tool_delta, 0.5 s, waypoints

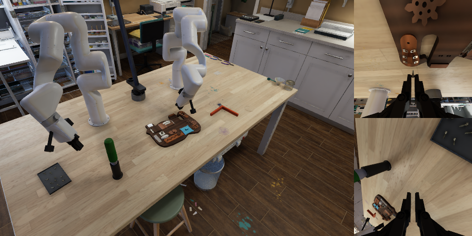R -444 697 646, 45 89 -5, -86 45 26, 8. L 42 755 1052, -27 89 37, -80 0 -59, 6. Camera 826, 2 63 78, 100 -2 0

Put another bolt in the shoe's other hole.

R572541513495505603501 L505497511501499501494
